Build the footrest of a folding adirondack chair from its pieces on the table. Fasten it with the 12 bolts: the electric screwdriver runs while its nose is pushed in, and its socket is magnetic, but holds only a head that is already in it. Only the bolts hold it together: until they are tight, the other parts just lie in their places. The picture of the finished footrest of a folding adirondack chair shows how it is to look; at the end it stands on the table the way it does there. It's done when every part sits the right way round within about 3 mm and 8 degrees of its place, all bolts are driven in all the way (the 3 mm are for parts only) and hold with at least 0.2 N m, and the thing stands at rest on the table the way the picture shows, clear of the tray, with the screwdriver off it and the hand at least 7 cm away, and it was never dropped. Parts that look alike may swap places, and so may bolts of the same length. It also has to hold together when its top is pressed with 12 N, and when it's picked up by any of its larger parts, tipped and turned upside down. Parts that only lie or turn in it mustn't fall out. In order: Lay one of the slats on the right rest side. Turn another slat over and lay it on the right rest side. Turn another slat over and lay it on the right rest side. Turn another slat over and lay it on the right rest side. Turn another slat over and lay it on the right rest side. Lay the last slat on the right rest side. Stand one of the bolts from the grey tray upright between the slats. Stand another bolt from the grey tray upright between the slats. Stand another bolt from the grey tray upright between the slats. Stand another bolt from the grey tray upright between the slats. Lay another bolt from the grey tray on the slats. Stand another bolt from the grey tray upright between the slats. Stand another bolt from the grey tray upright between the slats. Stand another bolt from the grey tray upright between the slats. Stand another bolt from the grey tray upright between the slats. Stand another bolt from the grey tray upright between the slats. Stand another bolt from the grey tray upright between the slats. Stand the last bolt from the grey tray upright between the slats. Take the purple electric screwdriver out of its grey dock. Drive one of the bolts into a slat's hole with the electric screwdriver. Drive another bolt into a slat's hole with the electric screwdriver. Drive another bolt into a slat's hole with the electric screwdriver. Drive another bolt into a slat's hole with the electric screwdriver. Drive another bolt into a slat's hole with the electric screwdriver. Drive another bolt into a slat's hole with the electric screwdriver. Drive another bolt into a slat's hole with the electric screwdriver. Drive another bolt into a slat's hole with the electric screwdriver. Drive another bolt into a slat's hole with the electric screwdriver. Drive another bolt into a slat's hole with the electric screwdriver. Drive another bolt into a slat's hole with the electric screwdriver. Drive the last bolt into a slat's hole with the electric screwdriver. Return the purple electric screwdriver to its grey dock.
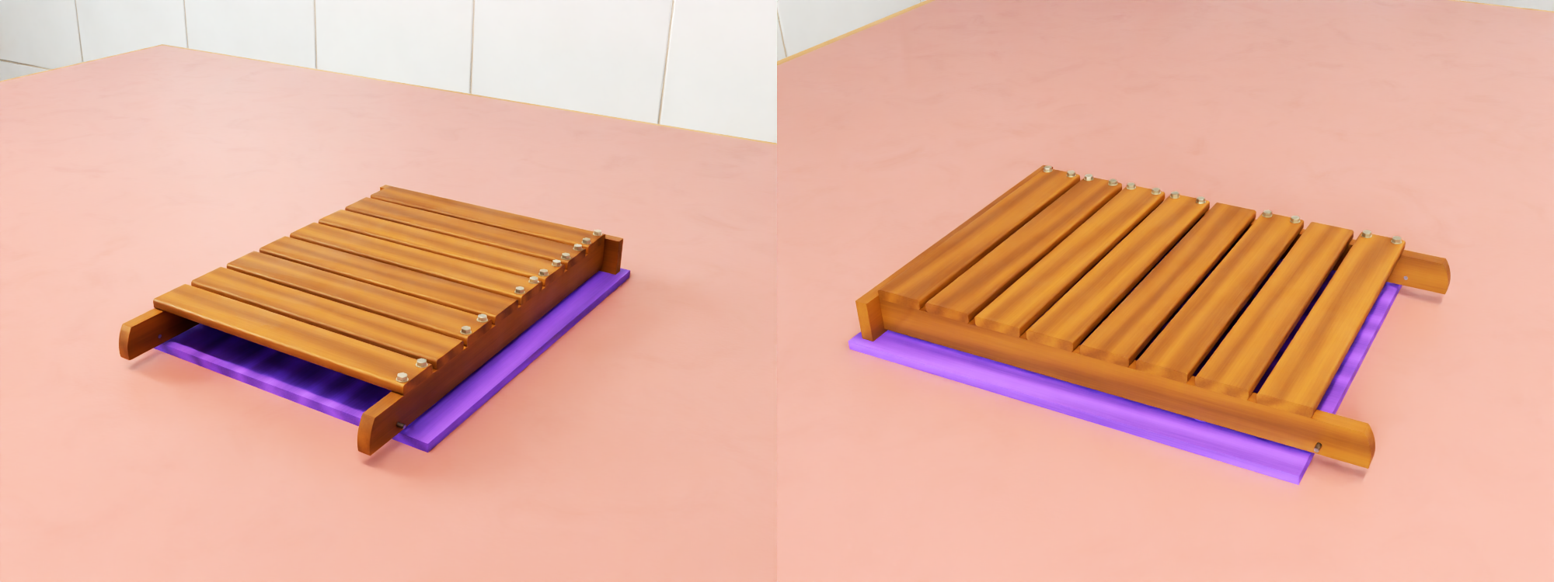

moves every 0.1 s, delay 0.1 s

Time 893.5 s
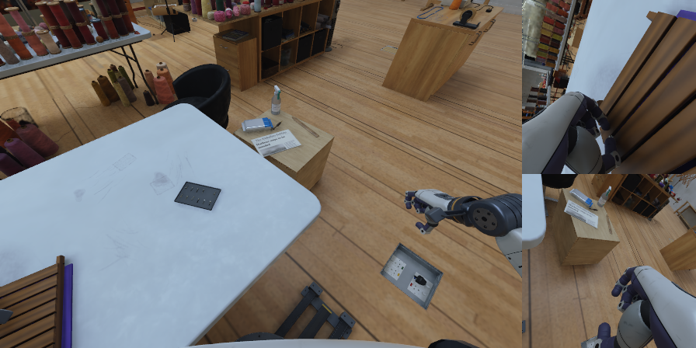C549 R607641327500600500495500600027t516518607i516576607m506544575r490540566l479539559e625601222 L323663267462590479548500412004t518467606i518439608m506456573r490460566l479461559e387597184 E497549

hold
hold
Lm500500501
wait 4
L500499500t500503500i500497500
L500495500
L501491501
L504488504500499499500
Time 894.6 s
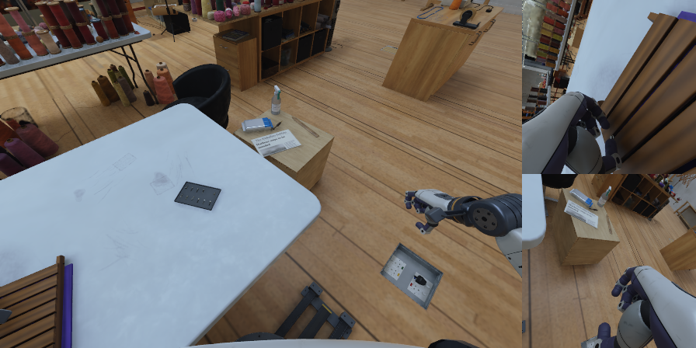C549 R607641327500600500495500600027t516518607i516576607m506544575r490540566l479539559e625601222 L323662267462590479548500412008t518469606i518436608m506456574r490460566l479461559e387596183 E497549

L511487510501497499500
L524491521503494498500i500501500
L536497530504492497500t500499500
L541501535504491497500t500497499i500503499m500500498r500500499l500500499
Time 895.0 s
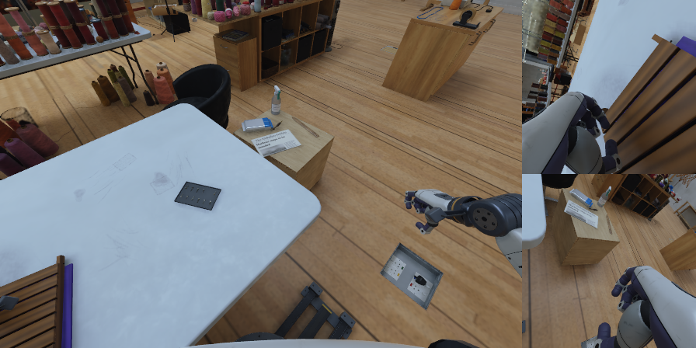C549 R607641327500600500496500600027t516518607i516576607m506544575r490540566l479539559e625601223 L329658273465591480552501415008t518470606i518437608m506456574r490460566l479461559e387598185 E497549

L542502536504491497500t500495498i500504498m500500497r500500497l500500497
L542502536504491497500t500500501i500500501m500500501r500500501l500500501e508528528
L544502537504491496500i500499501m500500502l500500501
L543502536504491496500r500500502
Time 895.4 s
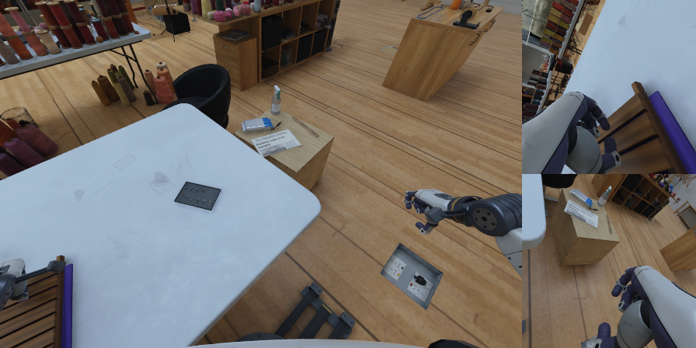C549 R607641327500600500495500600027t516518607i516576607m506544575r490540566l479539559e625601222 L346659287471594481563503422005t518467606i518438607m506456573r490460565l479461559e392610194 E497549

L544503536504491496500t500501500
L543503536504491497500
L544503536504491497500
L544503536504491497500
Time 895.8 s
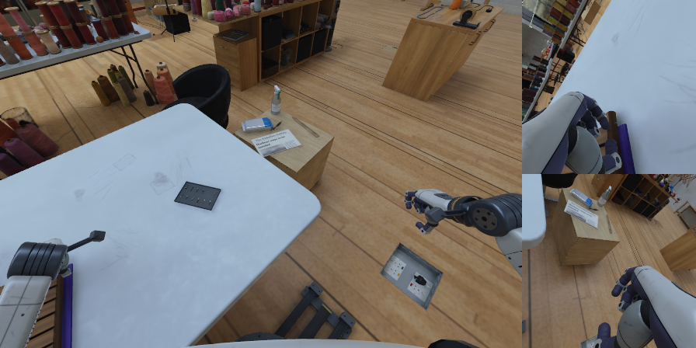C549 R607641327500600500496500600027t516518607i516576607m506544575r490540566l479539559e625601222 L363660301478596483572504431007t518469606i518438608m506456574r490460566l479461559e397622207 E497549

L544503536504491496500e523521541
L543502536504491496500
L542501536504491496500t500499500i500501500
L543501536504491497500
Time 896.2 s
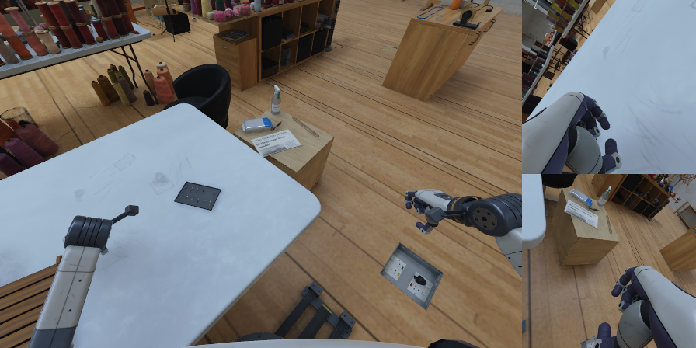C549 R607641327500600500496500600027t516518607i516576607m506544575r490540566l479539559e625601222 L383661317485598486581504442007t517468606i518438608m506456574r490460566l479461559e409632227 E497549

L544501536504491497500
L545501535504491497500
L545500534504491496500e530505538
L543500533504491496500e519500537
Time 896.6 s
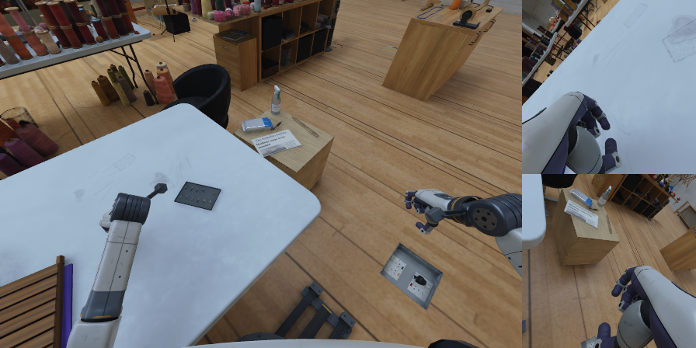C549 R607641327500600500495500600027t516518607i516576607m506544575r490540566l479539559e625601222 L398661329490599490587503451006t518468606i518438608m506456574r490460566l479461559e419635239 E497549

L542500534504491497500e517496537
L540500535504491497500
L541501535505491497500
L540501534504491497500
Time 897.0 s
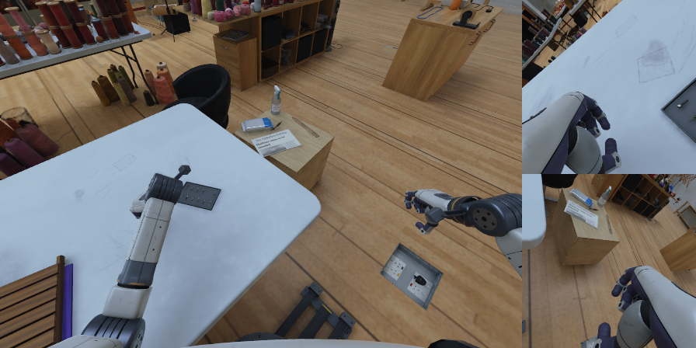C549 R607641327500600500496500600027t516518607i516576607m506544575r490540566l479539559e625601222 L417662345496600495593502464006t518468606i518438608m506456574r490460566l479461559e431634258 E497549

L536501531504492497500
L528501525503494497500
L521502518502496498500
L514501512502497499500
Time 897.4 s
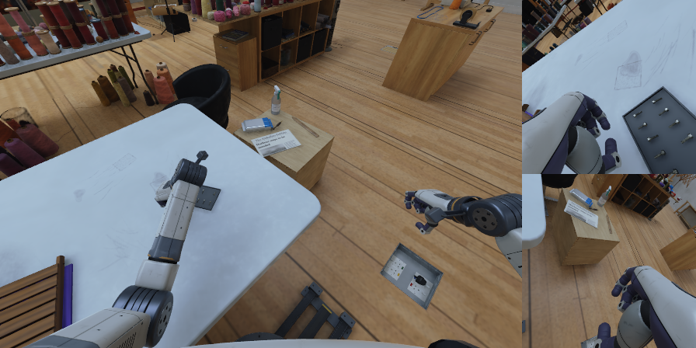C549 R607641327500600500495500600027t516518607i516576607m506544575r490540566l479539559e625601222 L429662355500600498596500473006t518468606i518438608m506456574r490460566l479461559e441631268 E497549

L510501509
L506501506501499499500
L503501503
L501500501
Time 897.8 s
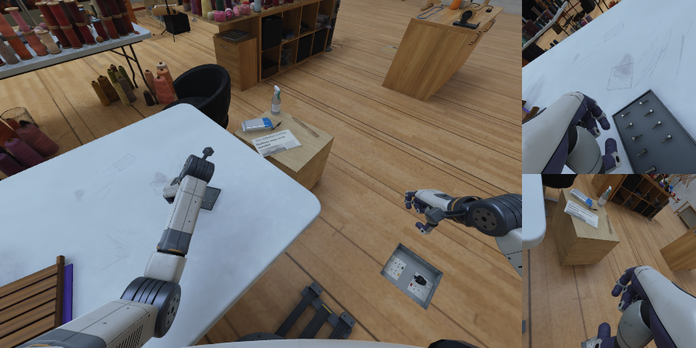C549 R607641327500600500495500600027t516518607i516576607m506544575r490540566l479539559e625601222 L432663358501600500597499475006t518468606i518438608m506456574r490460566l479461559e443630270 E497549

Le497500501
L500500500
hold
hold
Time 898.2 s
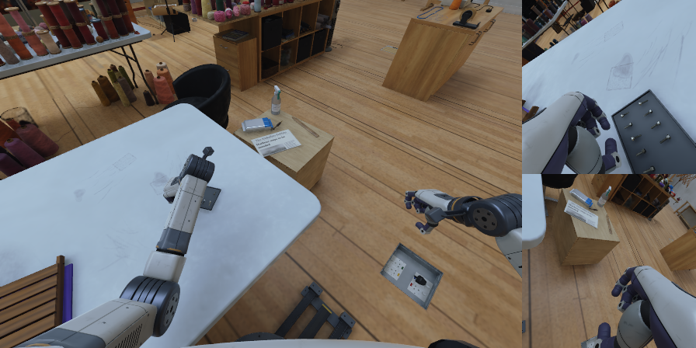C549 R607641327500600500495500600027t516518607i516576607m506544575r490540566l479539559e625601222 L432662358501600500597499475006t518468606i518438608m506456574r490460566l479461559e443630270 E497549

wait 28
L500500500500501500500
L501500501500505500500
L501501503500511500500
L501502504500518500500e480503492
L501502505501522500500e466502492
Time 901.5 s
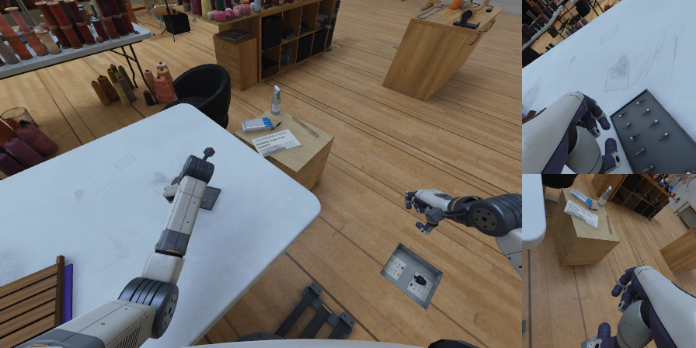C549 R607641327500600500495500600027t516518607i516576607m506544575r490540566l479539559e625601222 L432663359501600500595499468006t518468606i518438608m506456574r490460566l479461559e441630269 E497549

L501502506501524500500e457498494
L502502506501525500500e457496495
L502502506500525500500
L502502506500525500500t500501500i500499500
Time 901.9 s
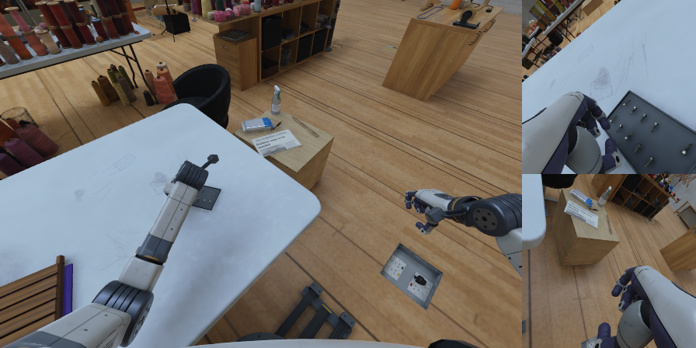C549 R607641327500600500495500600027t516518607i516576607m506544575r490540566l479539559e625601222 L433663361500600500580500440006t518468606i518438608m506456574r490460566l479461559e427630267 E497549

L502503506501526499500
L502503505501526499500
L501503505501525499500
L502502506501525500500e476492497
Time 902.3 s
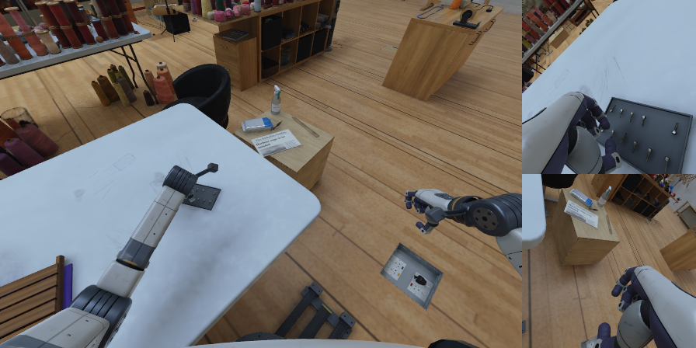C549 R607640327500600500495500600027t516518607i516576607m506544575r490540566l479539559e625601222 L434664363501600501555500416007t518468606i518437608m506456574r490460566l479461559e418628264 E497549

L502502506501525500500
L502501505501525500500
L502502505500525499500
L502502506500525499500
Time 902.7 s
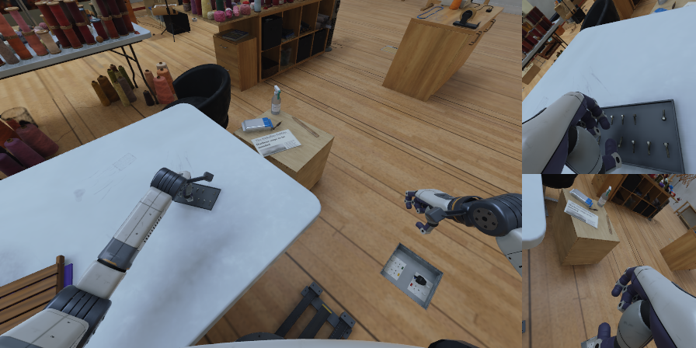C549 R607641327500600500495500600027t516518607i516576607m506544575r490540566l479539559e625601222 L435665365501600501523501403007t518468606i518437608m506456574r490460566l479461559e409625263 E497549

L501501506501525500500
L501501506501524500500
L501502506501525499500
L502502506500525499500
